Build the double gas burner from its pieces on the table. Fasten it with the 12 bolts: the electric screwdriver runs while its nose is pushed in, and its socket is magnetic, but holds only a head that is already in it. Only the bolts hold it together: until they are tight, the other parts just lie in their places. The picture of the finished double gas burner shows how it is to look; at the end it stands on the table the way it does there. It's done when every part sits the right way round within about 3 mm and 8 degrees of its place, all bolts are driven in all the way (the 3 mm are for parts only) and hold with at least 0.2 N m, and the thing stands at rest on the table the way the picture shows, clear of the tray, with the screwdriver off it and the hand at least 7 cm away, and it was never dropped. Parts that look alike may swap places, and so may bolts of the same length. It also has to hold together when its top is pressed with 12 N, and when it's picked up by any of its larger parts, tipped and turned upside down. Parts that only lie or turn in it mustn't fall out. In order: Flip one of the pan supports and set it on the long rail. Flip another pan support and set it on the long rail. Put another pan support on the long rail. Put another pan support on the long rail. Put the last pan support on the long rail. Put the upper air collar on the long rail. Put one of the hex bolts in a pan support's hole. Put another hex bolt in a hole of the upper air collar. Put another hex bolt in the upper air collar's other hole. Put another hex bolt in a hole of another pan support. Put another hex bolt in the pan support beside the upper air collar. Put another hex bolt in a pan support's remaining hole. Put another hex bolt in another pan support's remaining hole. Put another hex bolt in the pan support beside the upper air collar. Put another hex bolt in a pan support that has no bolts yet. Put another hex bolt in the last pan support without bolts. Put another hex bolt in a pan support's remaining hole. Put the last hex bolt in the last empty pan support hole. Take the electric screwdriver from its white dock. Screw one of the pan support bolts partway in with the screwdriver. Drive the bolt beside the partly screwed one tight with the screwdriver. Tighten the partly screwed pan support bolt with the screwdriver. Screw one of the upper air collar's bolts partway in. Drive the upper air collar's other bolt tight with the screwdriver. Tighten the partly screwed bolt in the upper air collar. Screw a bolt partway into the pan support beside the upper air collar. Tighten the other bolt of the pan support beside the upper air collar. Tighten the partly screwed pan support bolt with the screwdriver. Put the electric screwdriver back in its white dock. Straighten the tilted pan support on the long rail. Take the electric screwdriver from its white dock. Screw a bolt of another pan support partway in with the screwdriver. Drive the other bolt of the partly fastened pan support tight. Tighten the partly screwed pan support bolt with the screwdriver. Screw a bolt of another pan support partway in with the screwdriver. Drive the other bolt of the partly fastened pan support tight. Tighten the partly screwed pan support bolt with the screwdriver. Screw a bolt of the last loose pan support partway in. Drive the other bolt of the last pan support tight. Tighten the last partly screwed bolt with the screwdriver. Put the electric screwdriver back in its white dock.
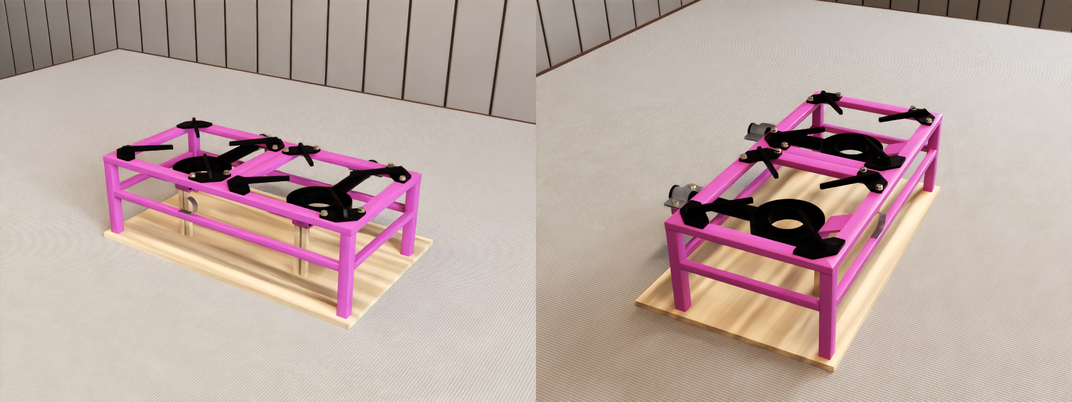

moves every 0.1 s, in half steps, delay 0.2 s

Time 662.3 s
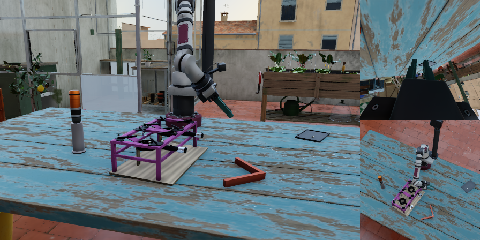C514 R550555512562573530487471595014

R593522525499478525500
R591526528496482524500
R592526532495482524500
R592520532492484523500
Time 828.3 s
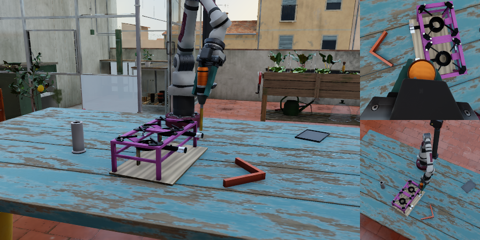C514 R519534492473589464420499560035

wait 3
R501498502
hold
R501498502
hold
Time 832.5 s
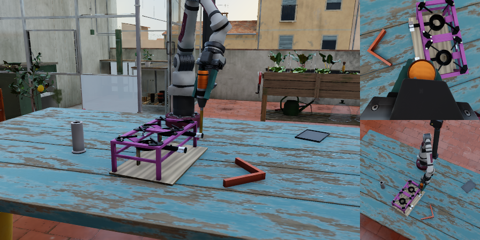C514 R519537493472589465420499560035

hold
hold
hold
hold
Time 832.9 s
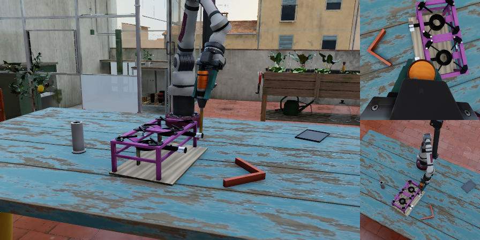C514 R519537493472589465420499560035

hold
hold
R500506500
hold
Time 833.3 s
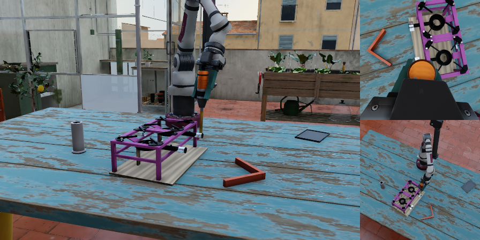C514 R519537493472589465420499560035

hold
R500506500
hold
R500506500
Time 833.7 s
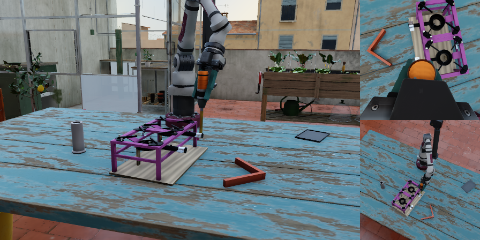C514 R519537493472589465420499560035

hold
hold
R501506502
hold
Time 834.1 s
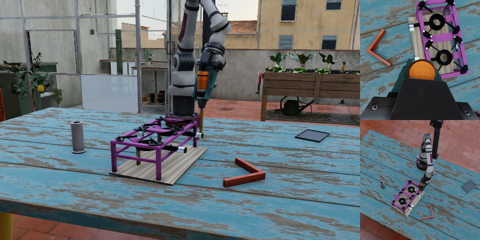C514 R519537493472589465420499560035

hold
hold
hold
hold
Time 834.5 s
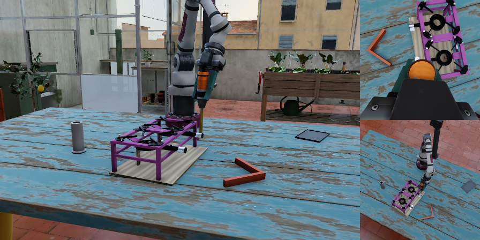C514 R519538493472589464419499559035

hold
hold
hold
hold
hold
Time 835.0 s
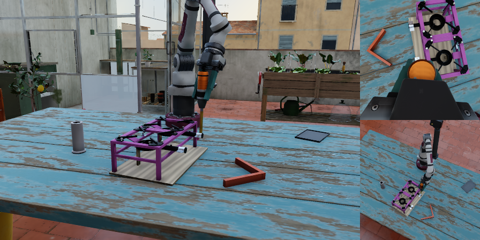C514 R519538493472589464420499560035

R500500500
R500494500
R500490500
R500484500
R500476500
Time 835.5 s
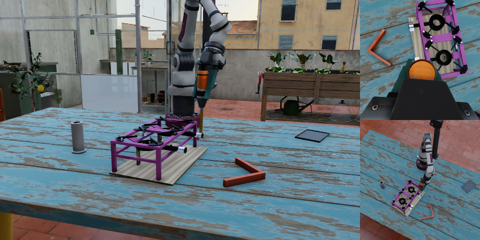C514 R519537493472589465420499560035

R499476498
R499484498
hold
hold
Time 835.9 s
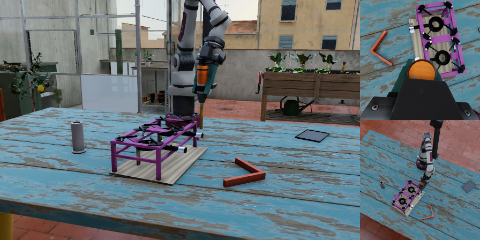C514 R519532493473590465420499560035

R501498502
hold
R500498500
hold
hold
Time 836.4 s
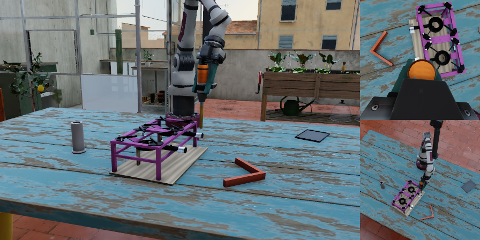C514 R519532493473589465420499560035

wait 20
R498486501500502500500
R496468499500504500500
R478464488500506500500
R454472471500508500500
R441484461500508500500
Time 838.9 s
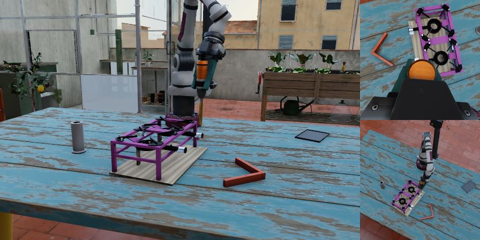C514 R517528492472590465421499562035

R438492459498508501500
R447498467499508502500
R460502478499506502500
R477502486
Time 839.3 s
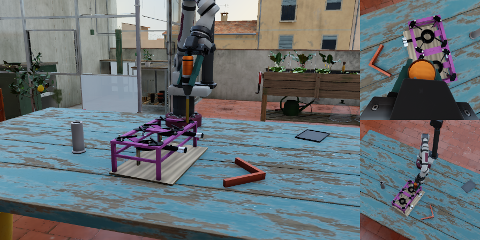C514 R505525484471590468425500566035

hold
hold
hold
hold
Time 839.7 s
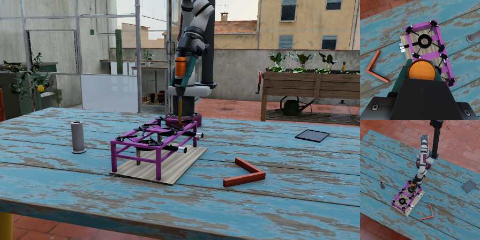C514 R501526482469590468426499568035

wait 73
R505500503
R512502505
R514504504
R509504504
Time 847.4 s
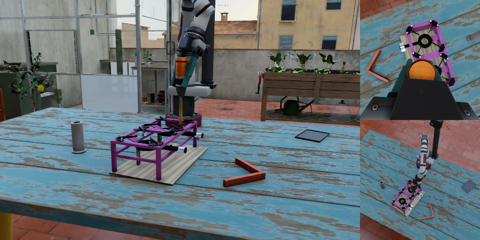C514 R502526482469589468426499568035

R505504503
R502504501
hold
hold
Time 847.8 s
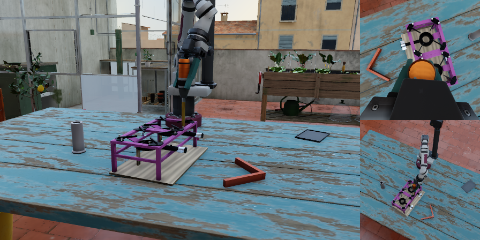C514 R503528483469589468426499568035

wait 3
R500500500
R500504500
R500504500
R498502501
hold
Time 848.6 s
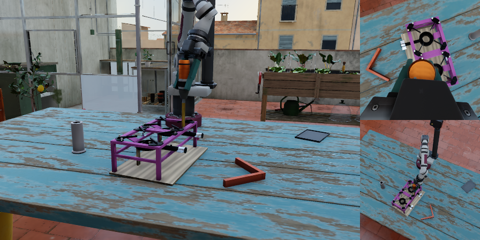C514 R503528483469589468426499568035

R500500500
hold
hold
hold
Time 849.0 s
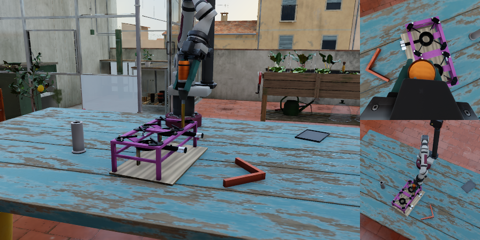C514 R503529483469589467426499568035

hold
hold
hold
hold
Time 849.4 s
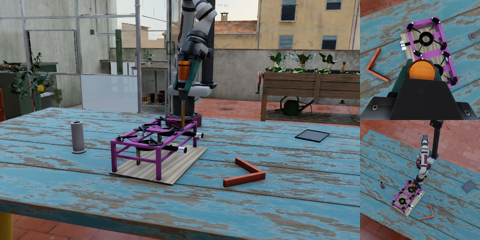C514 R503529483469589467426499568035

hold
R500502500
R500504500
R500508500
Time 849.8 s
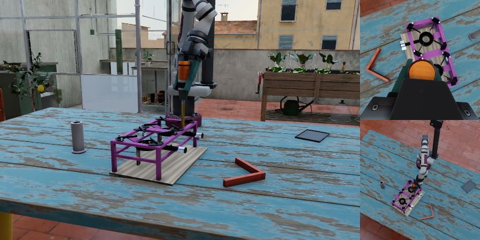C514 R503529483469589467426499568035

R500512500
hold
R500508500
hold
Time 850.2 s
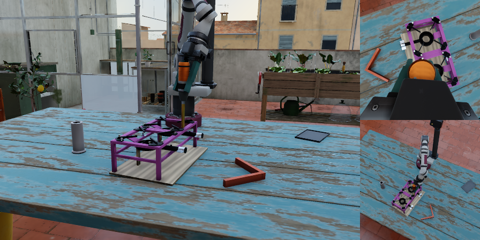C514 R503530483469589467426499568035

hold
hold
hold
hold
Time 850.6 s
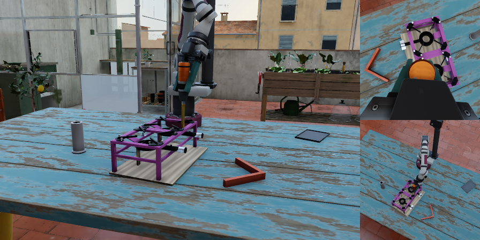C514 R503530483469589468426499568035

R500508500
hold
R500506500
hold
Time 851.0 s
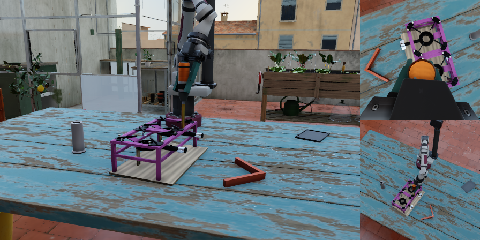C514 R503530483469589468426499568035

hold
R500500500
R500492500
R500488500
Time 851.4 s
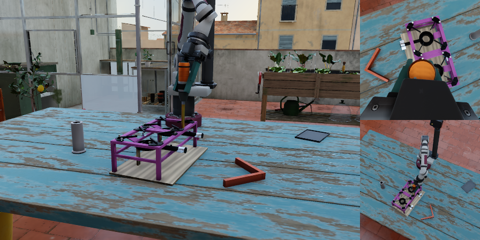C514 R503530483469589468426499568035

R500484500
R500478500
R498476501500502500500
R498484501
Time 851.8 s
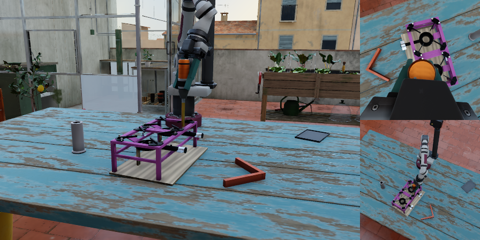C514 R503527483469590468426499568035

R500494500
hold
hold
hold
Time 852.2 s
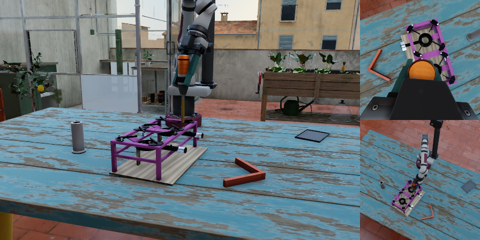C514 R503525483469590468427499568035

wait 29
R498498501
R481500493500498500500
R460504484500496500500
R453506482500494500500
R458504483
R472502489498498501500
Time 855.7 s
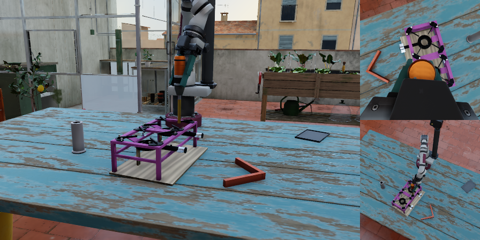C514 R499525481470590468426499567035

hold
hold
hold
R500498500
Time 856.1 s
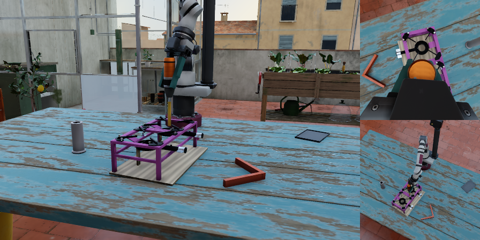C514 R492526479471589466424500565035

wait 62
R502498499
R506500500
R511502503
R513504502
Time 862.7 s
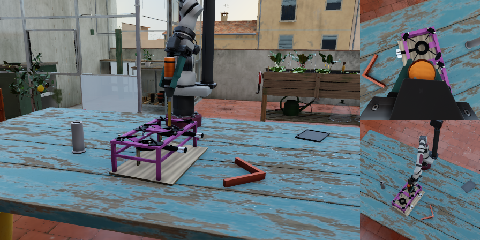C514 R493526479471589466424500565035

R511504501
R506504500
R502504499
R500502500
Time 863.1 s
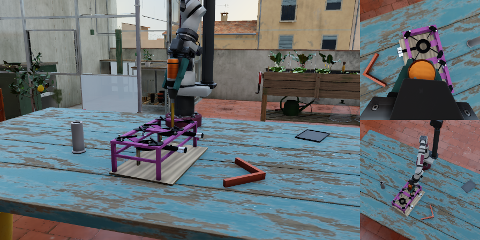C514 R495527479470589466424500565035

hold
hold
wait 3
R501496502
hold
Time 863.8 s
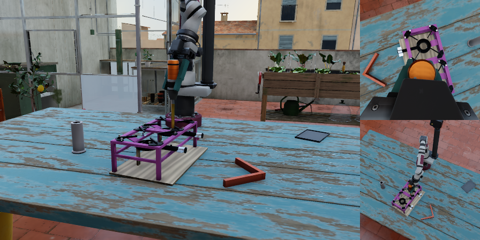C514 R495528479471589466424500565035

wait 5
R501500502
hold
hold
hold
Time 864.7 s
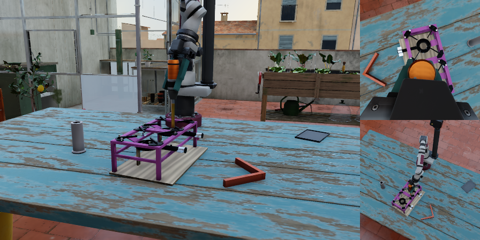C514 R495528479471589466424500565035

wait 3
R500500500
R500502500
hold
R499502502
hold
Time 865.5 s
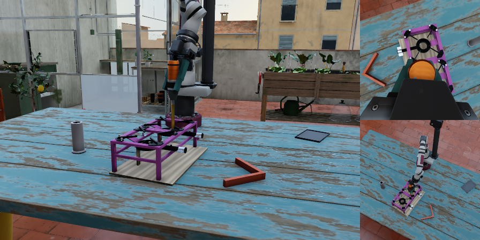C514 R495529479470589466424500565035

hold
hold
hold
hold
R500500500502500501500
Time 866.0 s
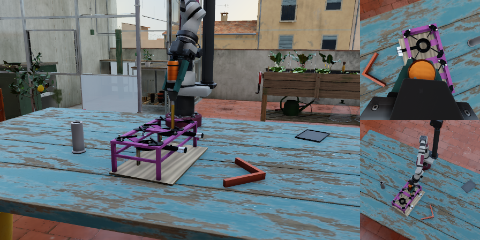C514 R495529479471589466424500565035

hold
hold
R501498502
hold
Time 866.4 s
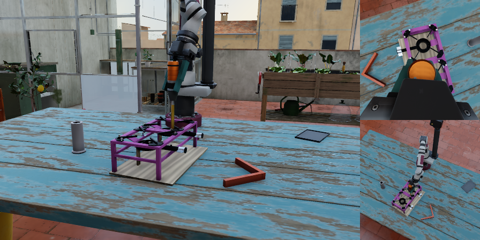C514 R495529479470589467424499565035

hold
hold
R501500502
R500502500
R500506500
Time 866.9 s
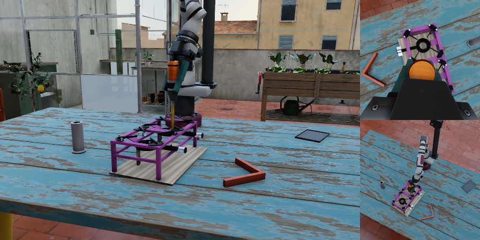C514 R495529479470589467424499565035

R500510500
R498510501
R499508502
R499508502
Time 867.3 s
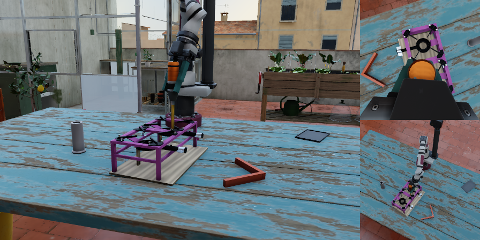C514 R495529479470589467424499565035

hold
hold
R501508502
hold
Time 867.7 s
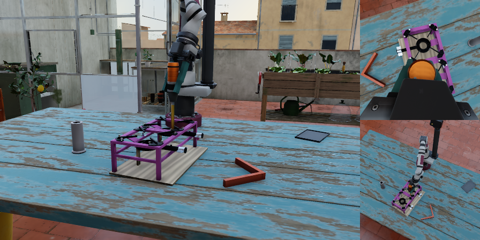C514 R495530479470589466424500565035

hold
hold
hold
hold
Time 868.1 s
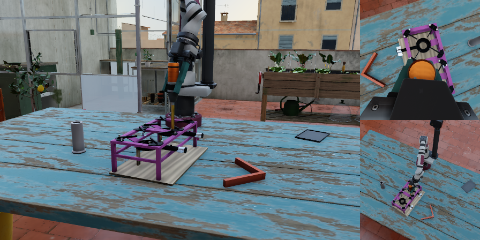C514 R495530479470589466424499565035

hold
hold
hold
hold
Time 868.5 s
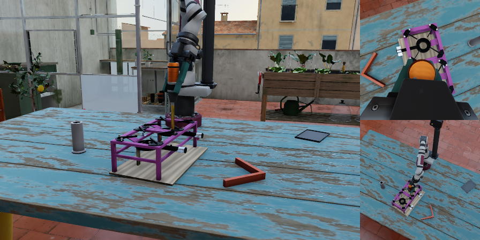C514 R495530479470589466424499565035

hold
hold
hold
hold
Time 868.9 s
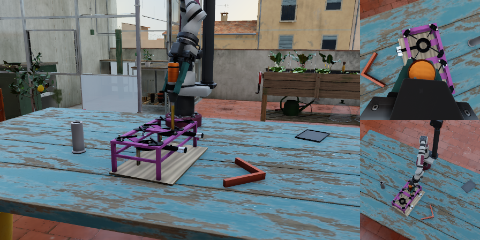C514 R495530479470589466424499565035

hold
hold
hold
R499506502
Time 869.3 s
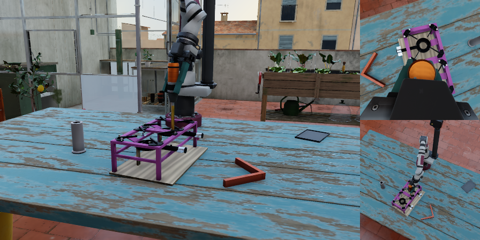C514 R495530479470589466424499565035

hold
hold
R499508502
hold
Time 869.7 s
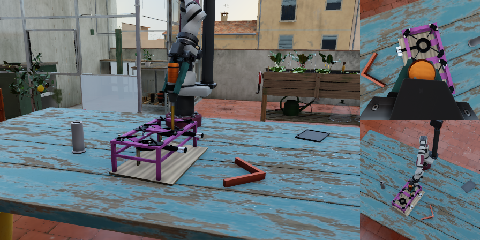C514 R495530479470589466424500565035

hold
hold
hold
hold
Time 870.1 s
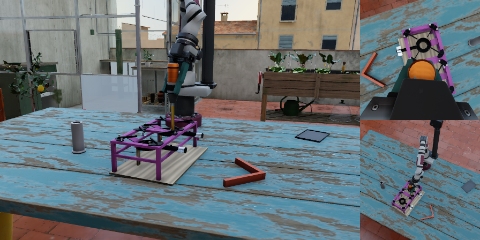C514 R495531479470589466424500565035

R498508501
hold
hold
hold
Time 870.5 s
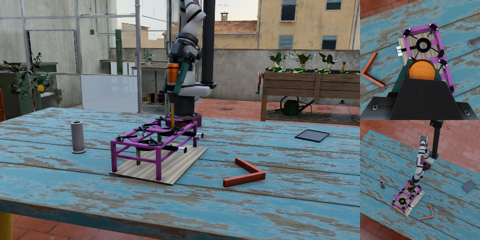C514 R495531479471589466424500565035

hold
R498504501
R498498501
R498492501
R498488501
R500482500
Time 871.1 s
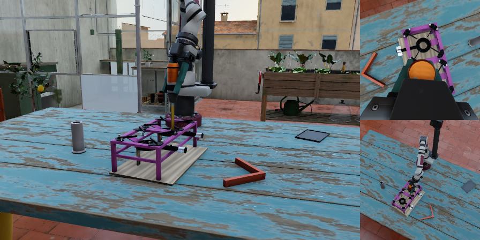C514 R495530479471590467424500565035

R500474500
R501474498
R502484499
R500494500
